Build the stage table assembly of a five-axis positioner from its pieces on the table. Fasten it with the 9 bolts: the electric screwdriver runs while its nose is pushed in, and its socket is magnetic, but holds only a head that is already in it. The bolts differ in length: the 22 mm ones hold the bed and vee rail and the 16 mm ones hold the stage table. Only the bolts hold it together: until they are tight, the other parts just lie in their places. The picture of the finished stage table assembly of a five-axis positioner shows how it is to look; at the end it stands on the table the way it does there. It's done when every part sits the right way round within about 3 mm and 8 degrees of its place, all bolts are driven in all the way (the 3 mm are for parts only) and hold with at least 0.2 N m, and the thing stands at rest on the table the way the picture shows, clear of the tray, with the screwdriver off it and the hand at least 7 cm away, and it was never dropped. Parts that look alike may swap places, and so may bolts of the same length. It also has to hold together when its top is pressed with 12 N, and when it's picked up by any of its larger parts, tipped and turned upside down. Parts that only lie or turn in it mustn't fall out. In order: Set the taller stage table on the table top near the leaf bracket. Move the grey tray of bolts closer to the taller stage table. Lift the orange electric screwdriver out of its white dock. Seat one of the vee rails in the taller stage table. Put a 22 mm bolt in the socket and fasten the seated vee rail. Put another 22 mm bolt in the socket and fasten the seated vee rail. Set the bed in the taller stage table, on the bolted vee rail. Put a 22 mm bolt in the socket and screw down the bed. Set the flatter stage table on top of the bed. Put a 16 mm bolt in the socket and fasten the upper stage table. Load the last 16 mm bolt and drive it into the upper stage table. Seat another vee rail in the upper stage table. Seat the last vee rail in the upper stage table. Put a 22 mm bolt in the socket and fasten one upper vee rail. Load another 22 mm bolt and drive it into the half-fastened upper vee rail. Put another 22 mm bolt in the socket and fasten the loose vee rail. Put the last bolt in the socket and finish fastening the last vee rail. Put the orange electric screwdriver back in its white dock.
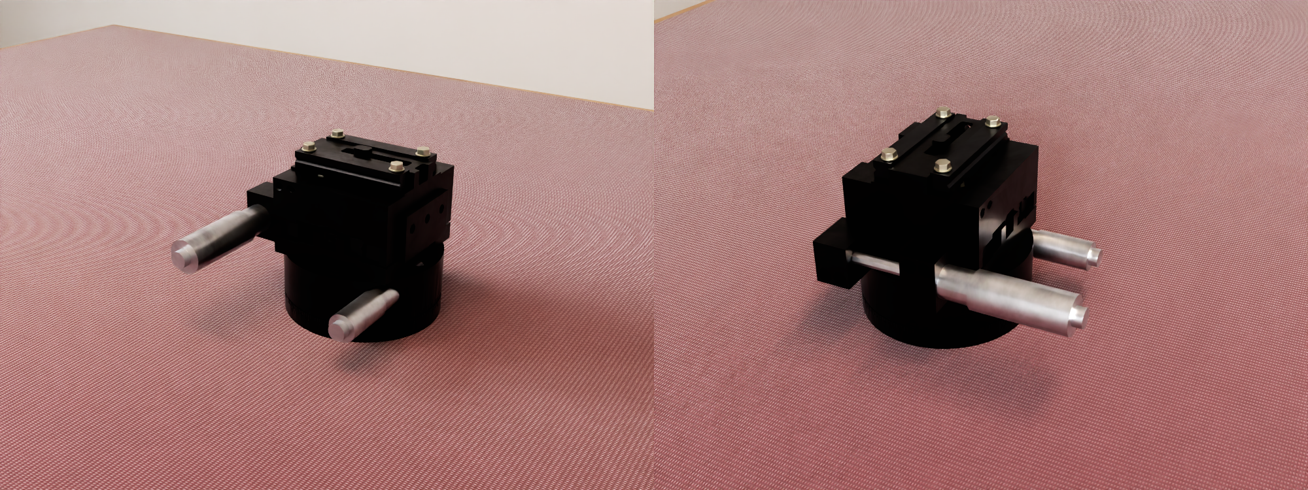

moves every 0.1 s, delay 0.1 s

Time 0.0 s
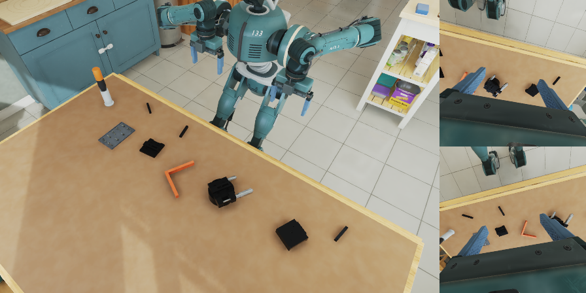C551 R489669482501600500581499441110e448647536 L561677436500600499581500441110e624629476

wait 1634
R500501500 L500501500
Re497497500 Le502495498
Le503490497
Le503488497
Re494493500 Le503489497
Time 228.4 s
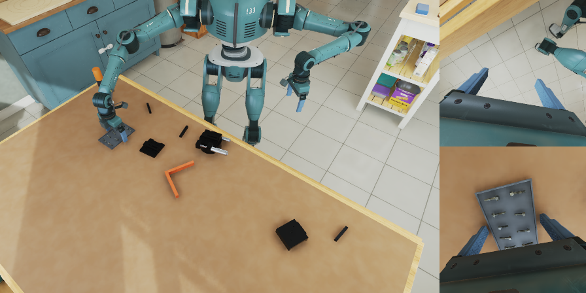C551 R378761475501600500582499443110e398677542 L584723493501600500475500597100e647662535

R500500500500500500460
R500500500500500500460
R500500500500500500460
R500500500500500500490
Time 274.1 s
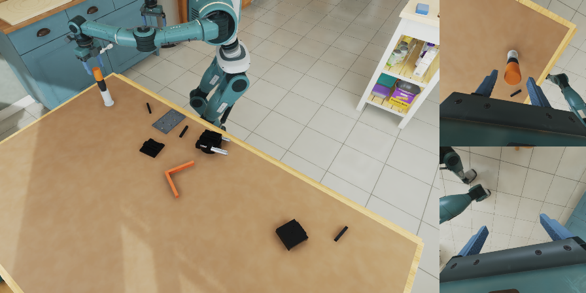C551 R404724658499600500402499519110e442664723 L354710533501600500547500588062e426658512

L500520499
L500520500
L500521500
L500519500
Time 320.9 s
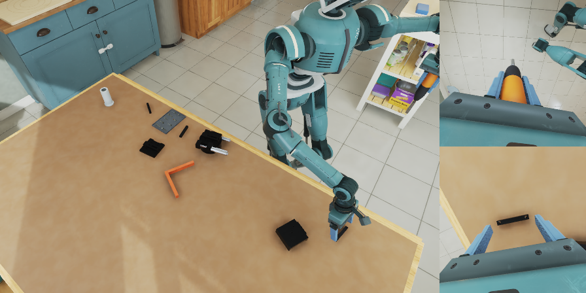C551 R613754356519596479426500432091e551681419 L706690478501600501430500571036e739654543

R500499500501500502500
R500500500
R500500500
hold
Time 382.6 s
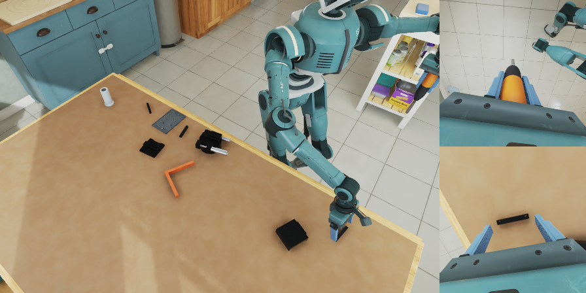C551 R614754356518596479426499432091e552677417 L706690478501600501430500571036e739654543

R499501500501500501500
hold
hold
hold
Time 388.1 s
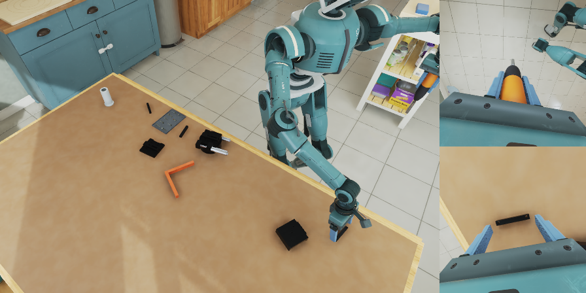C551 R613757356517597480426499432091e554679418 L706690478501600501430500571036e739654543

R499507500
R499505500
R500503500
R501502500
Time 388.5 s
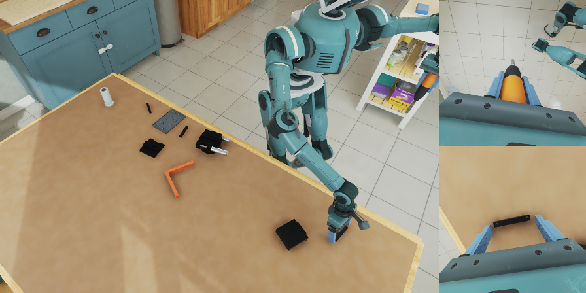C551 R613760356517597480426499432091e555680418 L706690478501600501430500571036e739654543

hold
hold
R500500500500500500460
R500500500500500500460
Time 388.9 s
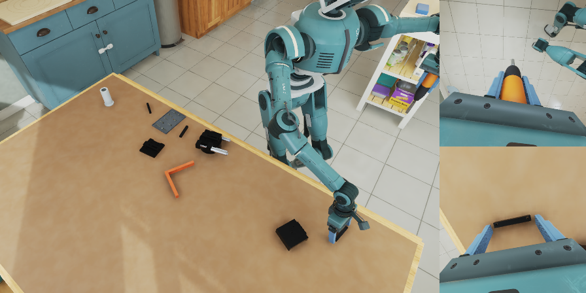C551 R614760356517597480426499432090e555681418 L706690478501600501430500571036e739654543

R500500500500500500460
R500500500500500500460
R500500500500500500490
R500500500500500500490
R500500500500500500490
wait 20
R500498500
R500492500
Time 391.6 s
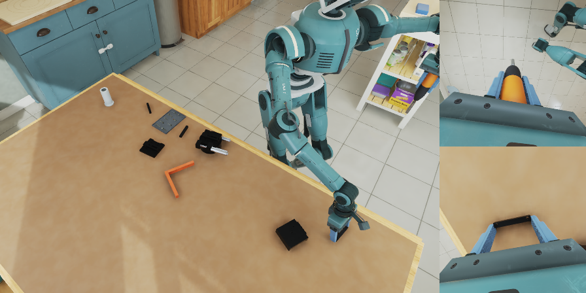C551 R614760356517597480426499432074e556681418 L706690478501600501430500571036e739654543

R500484501
R504474507500502500500
R508467512500503500500
R510468513500502500500
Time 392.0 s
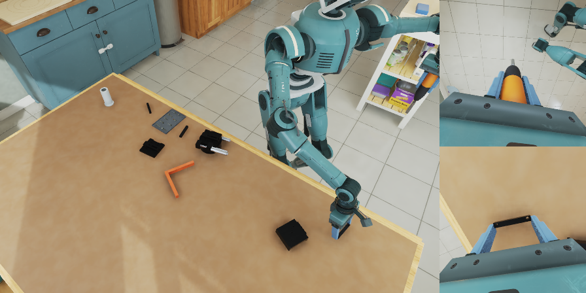C551 R614754358517596480425499433074e553677417 L706690478501600501430500571036e739654543

R508473511500502500500
R506480508
R503486506500501500500
R502491505501501500500
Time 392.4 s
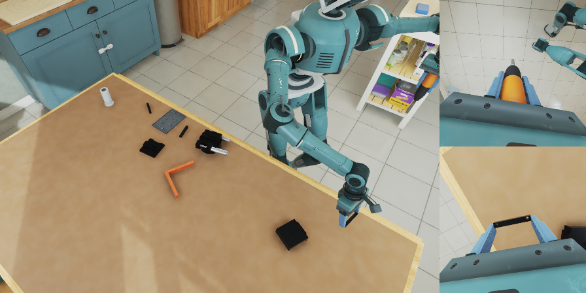C551 R618742362516596479424499436074e549671416 L706690478501600501430500571036e739654543

R501493503
R501495501
R501496501
hold
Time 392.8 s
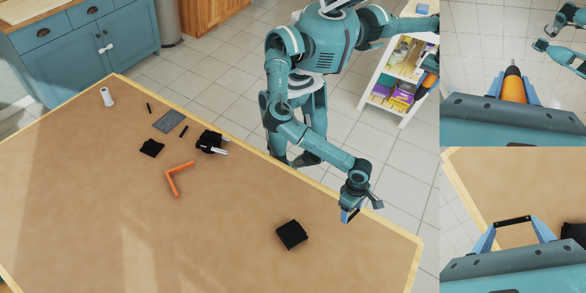C551 R618739364516597480423499436074e549669416 L706690478501600501430500571036e739654543

hold
hold
hold
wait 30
B498498494
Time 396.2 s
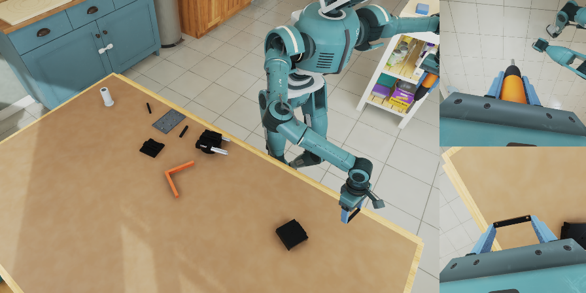C551 R619738364516597480423499436074e549669416 L706690478501600501430500571036e739654543

B493495481
B487491464
B482487449
B478484439
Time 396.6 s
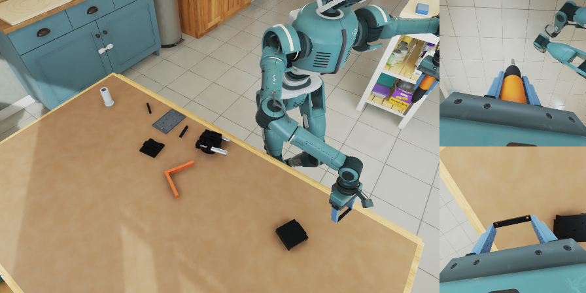C551 R607738365515597479420499441074e540669421 L701690474500600501434499575036e737654538

B476483435
B476483435
B478484439
B482487449
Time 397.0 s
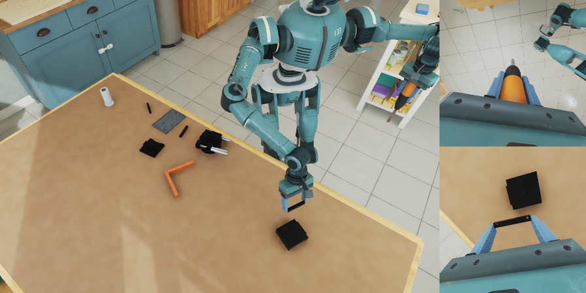C551 R560738376510597476409500459074e503669448 L675690462501600501451500587036e723654514

B487490462
B492495479
B497497490
B497495486
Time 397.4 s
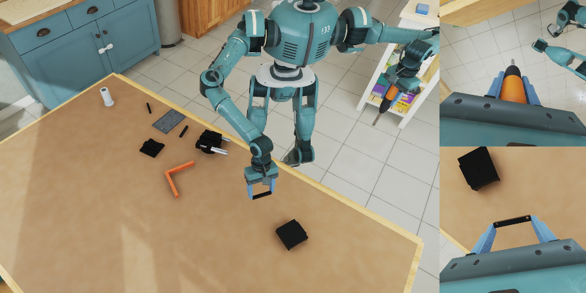C551 R540738384508597475405500468074e493669458 L663690459501600501460500592036e717654508

B494489470
B489482453
B485477441
B483475435
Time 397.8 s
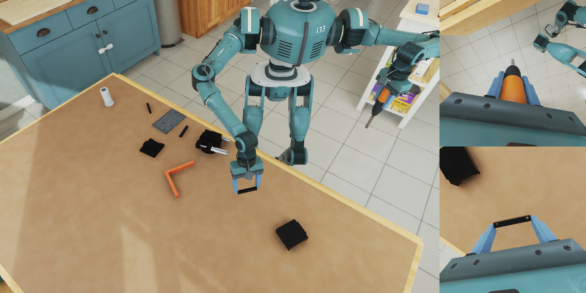C551 R518738393505597475402499479074e476669475 L648690454501600501470499595036e704654495

B483475434
B485476437
B487480446
B490485460
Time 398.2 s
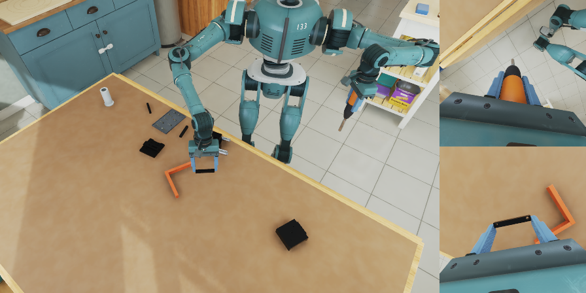C551 R483738413501597474400500496074e459669497 L622690451501600501487500599036e688654483

B494491477
B498496489
B500495487
B499488472
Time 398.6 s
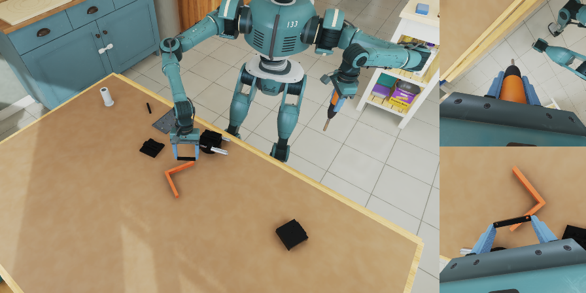C551 R468738425499597474400500504074e451669511 L609690451501600500495500600036e677654477

B496480455
B494475442
B494471435
B494471433
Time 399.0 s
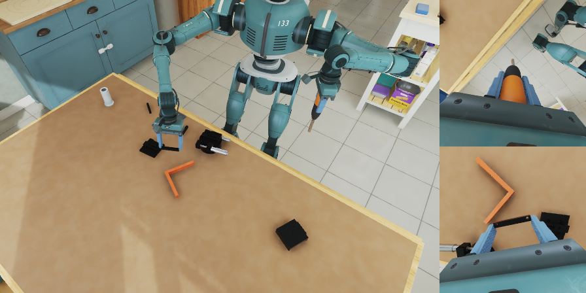C551 R446738442495597475401499517074e440669529 L590690450501600500508499600036e661654468

B494472436
B495476444
B496481457
B497488472
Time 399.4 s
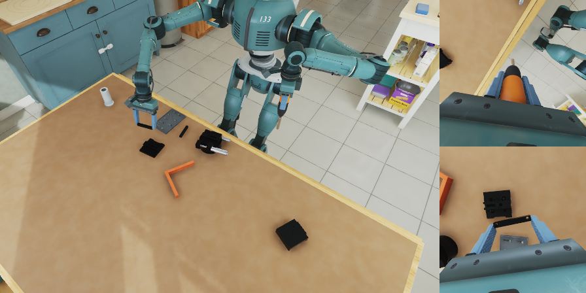C551 R416738474491597476406500535074e426669560 L558690454502600500527500596036e631654458

B499495488
hold
hold
hold
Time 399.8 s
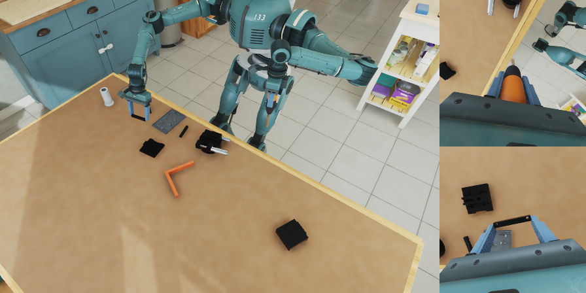C551 R409738483489597476408500540074e424669569 L550690457501600500532500595036e623654457

hold
hold
hold
hold
hold
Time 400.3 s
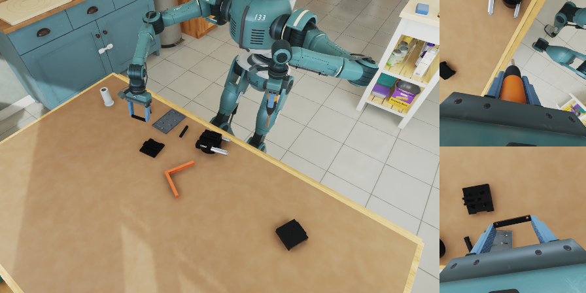C551 R409738483489597477408499540074e424669569 L551690456501600500531500595036e624654457

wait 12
R510500498
R524501496
R536501494
R543501493500499500500
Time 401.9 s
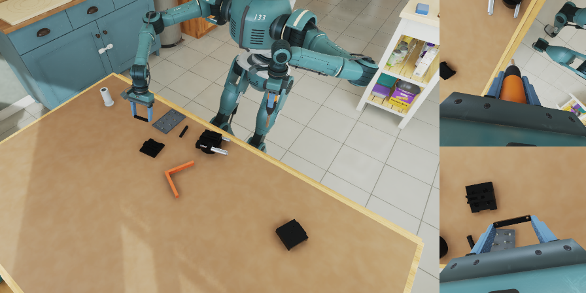C551 R414739482489597476408499540074e424669569 L551690456501600500531500595036e624654457

R547502492
R548502491
R549502490
R549501490500499500500
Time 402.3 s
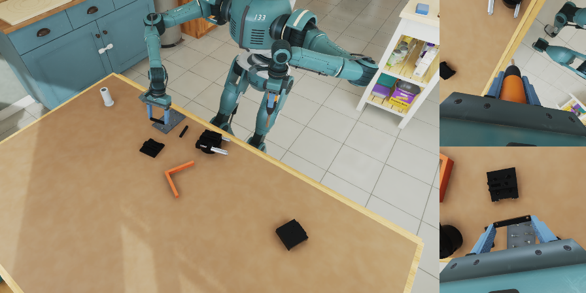C551 R434739479489597476408499539074e426670564 L551690456501600500531500595036e624654457

R549501490
R550501491
R550502491
R549503491499499500500e517502476
